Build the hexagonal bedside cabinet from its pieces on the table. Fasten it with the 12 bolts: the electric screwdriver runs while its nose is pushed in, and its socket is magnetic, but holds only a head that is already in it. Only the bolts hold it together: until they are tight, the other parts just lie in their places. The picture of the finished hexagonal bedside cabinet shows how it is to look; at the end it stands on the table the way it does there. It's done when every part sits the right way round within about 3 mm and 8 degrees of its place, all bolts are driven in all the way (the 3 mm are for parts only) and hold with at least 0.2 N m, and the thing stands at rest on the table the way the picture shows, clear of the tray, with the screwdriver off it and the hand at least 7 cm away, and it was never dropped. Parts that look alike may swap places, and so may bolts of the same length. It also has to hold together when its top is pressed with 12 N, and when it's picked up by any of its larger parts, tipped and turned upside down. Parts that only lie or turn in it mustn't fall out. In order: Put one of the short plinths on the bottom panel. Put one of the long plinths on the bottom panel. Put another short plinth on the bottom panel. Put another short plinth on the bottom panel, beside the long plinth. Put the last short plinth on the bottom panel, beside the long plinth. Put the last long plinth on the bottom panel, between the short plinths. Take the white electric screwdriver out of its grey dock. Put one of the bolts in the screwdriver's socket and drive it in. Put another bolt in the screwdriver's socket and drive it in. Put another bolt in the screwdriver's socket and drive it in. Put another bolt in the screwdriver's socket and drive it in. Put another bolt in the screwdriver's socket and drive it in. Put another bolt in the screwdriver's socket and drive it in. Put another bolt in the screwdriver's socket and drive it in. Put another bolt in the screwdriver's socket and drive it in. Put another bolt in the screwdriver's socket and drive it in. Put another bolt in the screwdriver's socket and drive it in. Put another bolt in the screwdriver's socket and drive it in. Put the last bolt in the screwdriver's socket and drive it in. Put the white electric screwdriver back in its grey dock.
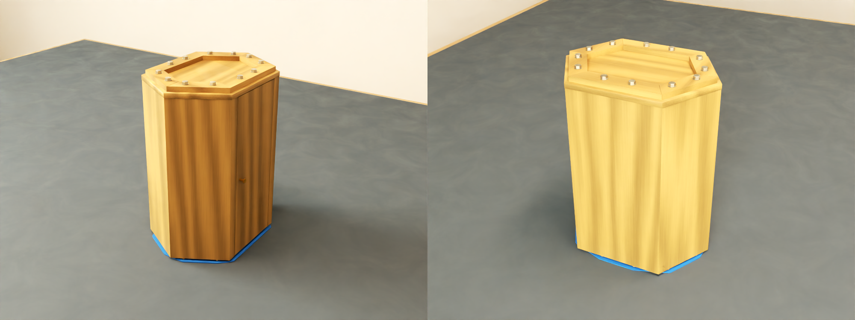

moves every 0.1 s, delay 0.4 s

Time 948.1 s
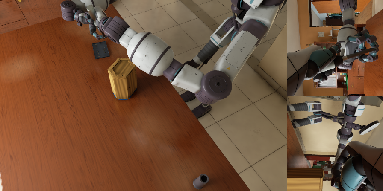C557 R445694471543538418589468532000t525551633i528565635m509555583e476687581 L425664462413545517497529405000t583382597i531450597m507457581e565670372

R499499500501507503500m500500498
R500499499501509503500t500503499i501497499
R502498500501509503500m500499500e505498522
R503499500501509503500m500500501
R502498501501508503500t500503498i500497498
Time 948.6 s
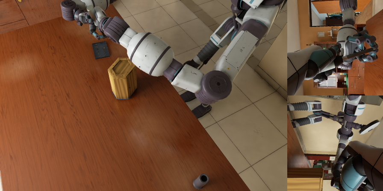C557 R445693472540539417591469529000t525551633i528566635m509555582e476688582 L425664463413545517497530405000t583382597i531450597m507457581e564670373

R501499502500507502500m500500501
R500499502500506502500m500500501
R499500501500504502500
R500500500500502501500
R500500499
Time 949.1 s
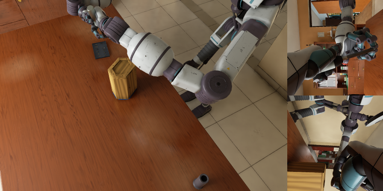C557 R445693472524543413595473514000t524550634i528566635m509555582e479687592 L425664463413545517496529405000t583382597i531450597m507457581e565670373

R500500499500499499500m500500499
R500500500500498499500t501504497i501496498m500500498
Rm500501497
R501501501
R501502501
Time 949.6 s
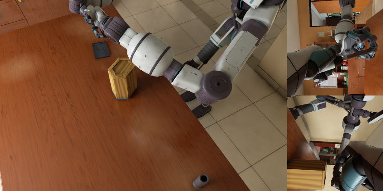C557 R445693472519543412596475509000t524551634i528565634m509555583e480687596 L425664463412545517497530405000t583382597i531450597m507457581e565670372

R501502501m500500499
hold
hold
Ri500497499
hold
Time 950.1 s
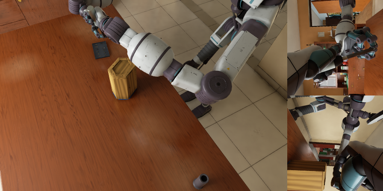C557 R445694472521543412596474510000t524550633i528565634m509556580e480688596 L425664463412545517497530405000t583382597i531450597m508457581e565670372

hold
hold
hold
hold
Rt500504498
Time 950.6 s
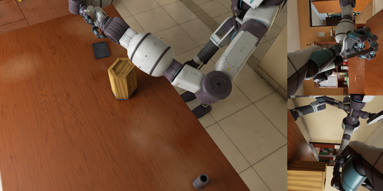C557 R445694472521543412596474510000t524550633i528565634m509556579e480688596 L425664463412545517497530405000t583382597i531450597m508457581e565670372

Rt500503498i500498499m500500501
Rm500499502
Rm500499503
hold
Rt501504498m500500502
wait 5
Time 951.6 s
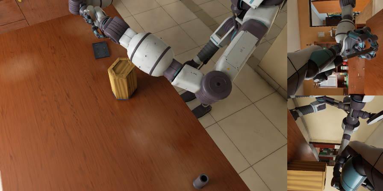C557 R445694472521543412596474510000t524550633i528565634m509555582e480688596 L425664463412545517497530405000t583382597i531450597m508457581e565670372

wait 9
Ri500499499
hold
hold
hold
hold
R500500500t500502499
Rt500501500i500499500
Rt500499500i500501500
hold
Rt500498500i500501500
Ri500502500
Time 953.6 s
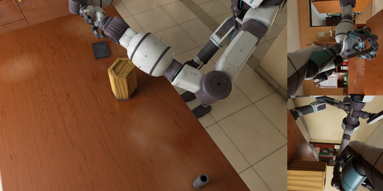C557 R445694472521543412596474510000t524551633i528565634m509555583e480688596 L425664463412545517497530405000t583382597i531450597m508457581e565670372

Rt500497500i499504500
Rt500495500i499506500m500500503
Rt500495500m500499506
Rm500500507
Ri500501501m500500506
Rm500500503
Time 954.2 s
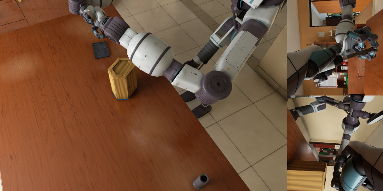C557 R445694472521543412596474510000t524548633i528568634m509555583e480688596 L425664463412545517497530405000t583382597i531450597m508457581e565670372

Rm500500502
R500499501 L500498500
R499498503 L500496499
R498496507501500500500 L500494498
R498494509502501500500 L502492496
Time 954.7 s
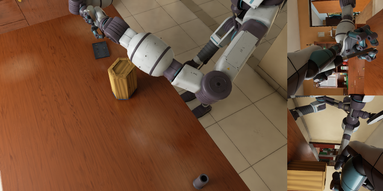C557 R445694472521543412596474510000t524543633i527573635m509554592e480688596 L425664463412545517497530405000t583382597i531450597m508457581e565670372

R499493510505502501500e499488510 L507491491498500500500
R499493510509502501500 L513491486496500500500
R500492507513504502500 L522493478494500501500
R501493504516505502500 L530496472493500501500
R501491503518507503500 L538497466492500502500
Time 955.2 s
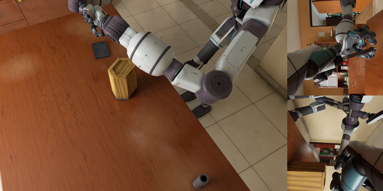C557 R444692475520545413596474509000t524543633i527573635m509554592e480687597 L426661461412545517497530405000t583382597i531450597m508457581e565669372

R502490501518508503500e494475507 L542497464491501502500e545491474
R502490500518510504500 L543500464490501502500
R503491499517511504500 L542503466490500502500
R504491497515512504500 L539508469491500502500
R503491495514513504500 L535511472492500501500
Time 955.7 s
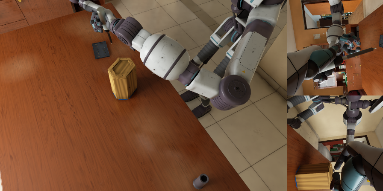C557 R444689478511566426597478494000t524543633i527573635m509554592e478678601 L440659448411543512496518402000t583382597i531450597m508457581e577665363

R503491494513514505500 L527514478493500501500
R503492493512515505500 L520515483495500500500
R503493493510516506500 L513516490496501500500
R503493493509517506500e498482504 L507512494
R504493492507518506500 L502509499499500499500e504499499
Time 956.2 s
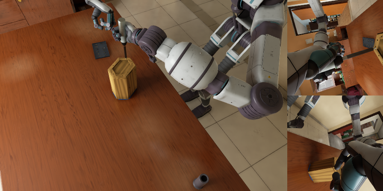C557 R444686478491585447594490469000t524543633i527573635m509554592e476667604 L460662432409540505496502400000t583382597i531450597m508457581e601663353

R504494492505518506500 L500505500
R504494492503518506500 L500501500
R504496492501519506500
R503495492499519506500
R504495492497518506500
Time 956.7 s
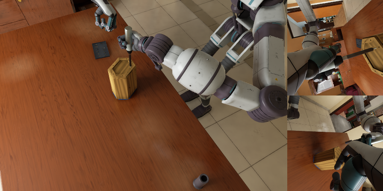C557 R445683474469590468581507441000t524543633i527573635m509554592e475658605 L464669428408539503495497400000t583382597i531450597m508457581e610665351

R504496492496518506500
R504497491494518506500
R503497491492518506500
R503498492491516506500
R502499493490514505500
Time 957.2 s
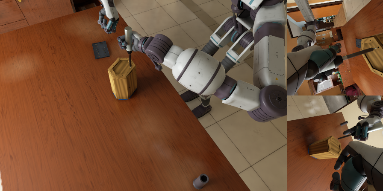C557 R446680471452586482556514418000t524543633i527573635m509554592e475654606 L464669428408539503495497400000t583382597i531450597m508457581e610664351

R501500494491512504500e502506504
R500501496493508503500
R501501497495505502500
hold
R500500500499501501500
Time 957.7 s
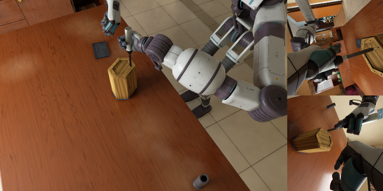C557 R447679466440579486528505404000t524543633i527573635m509554592e476656608 L464669428408539503495497400000t583382597i531450597m508457581e610664351

R500500500
hold
hold
hold
hold
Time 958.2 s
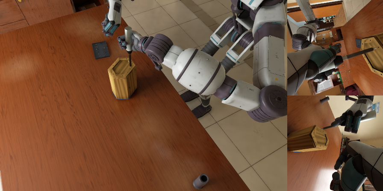C557 R447679466437577486522500402000t524543633i527573635m509554592e476657608 L464669428408539503495497400000t583382597i531450597m508457581e610664351

hold
hold
hold
hold
hold
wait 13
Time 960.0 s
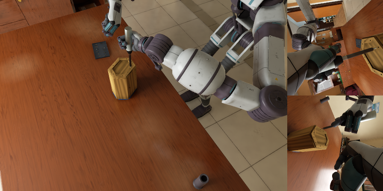C557 R447679465437577486522500402000t524543633i527573635m509554592e476657608 L464669428408539503495497400000t583382597i531450597m508457581e610664351

hold
hold
hold
hold
hold
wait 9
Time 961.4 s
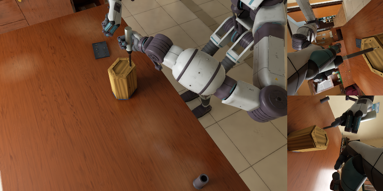C557 R447679465437577486522500402000t524543633i527573635m509554592e476657608 L464669428408539503495497400000t583382597i531450597m508457581e610664351

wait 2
R500501501t500502500i500498500
R498503503500499499500t501502499i500498499 L500501500
R497507507501499498500t501504498i501496498m500500497 L500502500
R495514513502498496500t501505498i501496498m500499496 L500503500
R493521518502497495500m500500496 L499503500
R490529524503496493500i500498500m500500496 L499503500
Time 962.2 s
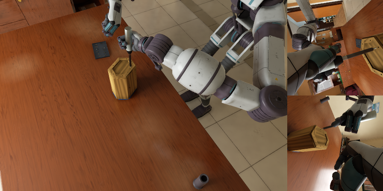C557 R447679466437577486522500402000t524544633i527572635m509554592e476657609 L464669428408539503495497400000t583382597i531450597m508457581e610664351

R489534528503495491500t499497502i499503502m500501504
R487538531504494490500i499503502 L501500500
R486538532504494490500e511502518 L501500500
R486540532504494490500
R488540532504494490500 L500500501
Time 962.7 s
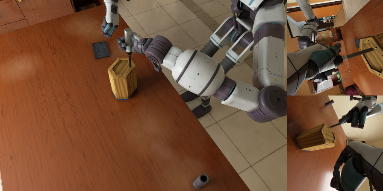C557 R443690474445582486527502404000t525549631i528568634m509554587e480659615 L464671428408539503495497400000t583382597i531450597m508457581e609665351

R488540532505494490500 L500500500
R487539532505495490500
R485539531504495490500e504507503
R485539531504494490500
R487538529504494491500
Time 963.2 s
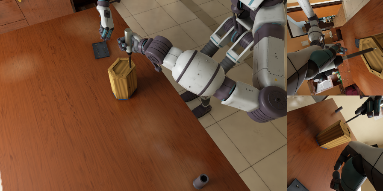C557 R437710490462591487538503408000t524546633i527571635m509555592e486661624 L464671428408539503495497400000t583382597i531450597m508457581e610666351

R490538526505495491500
R491533522504496492500
R492529518504496493500 L501499501
R494524514503497495500e497505493 L501500501
R496519510502498497500 L500500501
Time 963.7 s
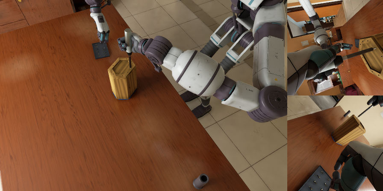C557 R431731506479597490548501412000t524546633i527571635m509555592e488666626 L464671428408540503495497400000t583382597i531450597m508457581e610665351

R498512505502499498500 L499500500
R500507502 L499499500
L500499499500500500500
R500501500 L501499498
L502500500
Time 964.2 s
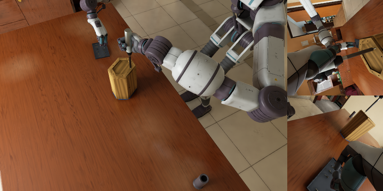C557 R428744514489599494553501415000t524546633i527571635m509555592e487671622 L464672428408539503495497400000t583382597i531450597m508457581e610665351

hold
L501500502
L500499502
L499499501
L499499499i501500494
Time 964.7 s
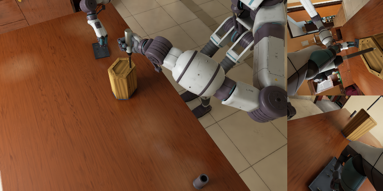C557 R428745514490599495553501415000t524546633i527571635m509555592e486671621 L464672428408539503495497400000t583382597i531450597m508457581e610666351

L500500499
hold
L501500500
hold
hold
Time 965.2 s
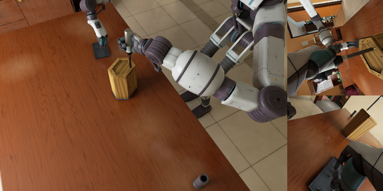C557 R428745514490599495553501415000t524546633i527571635m509555592e486671621 L464672428408539503495497400000t584382597i531450597m508457581e610666351

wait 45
L500500500
L500503500
L500506500
L500508500
L500508500
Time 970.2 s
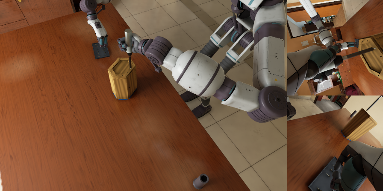C557 R428745514490599495553501415000t524546633i527571635m509555592e486671621 L464672428408539503495497400000t584382597i531450597m508457581e610666351

hold
R500500500 L500504500
hold
hold
hold
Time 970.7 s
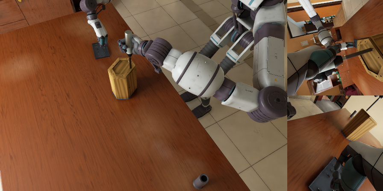C557 R428745514490599495553501415000t524546633i527571635m509555592e486671621 L464674428408540503495497400000t583382597i531450597m507457581e610667351

hold
hold
hold
L500504500e500518504
hold
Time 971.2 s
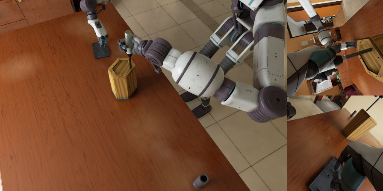C557 R429745514490599495553501415000t524546633i527571635m509555592e486671622 L464674428408540503495497400000t583382597i531450597m507457581e610666351

R500503500500500499500 L500506500
R500506501500501497500 Lm500496493
R501513502501503494500
R502517502502504492500
R502519502502504493500
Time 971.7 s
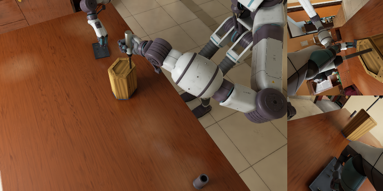C557 R429745514490599495553501415000t524546633i527571635m509555592e486671622 L464674428408540503495497400000t583382597i531450597m507457581e610671352

R501516501502503496500 L500505500
R500512500501501498500
R499507500
hold
hold
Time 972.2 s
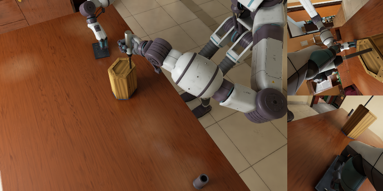C557 R430752516500600497548498412000t524546633i527571635m509555592e486675619 L464674428408540503495497400000t583382597i531450597m507457581e610671352

hold
L500505501
hold
Li500500494
L500504500
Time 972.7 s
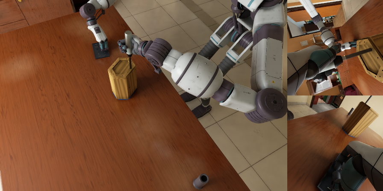C557 R430754516501600498548498412000t524546633i527571635m509555592e486676618 L464674428408540503495497400000t583382597i531450597m507457581e610671352

R500501500
R500502499
R500503499
R500504500t500501500i500499500 L500505500
Rt500505500i500496501
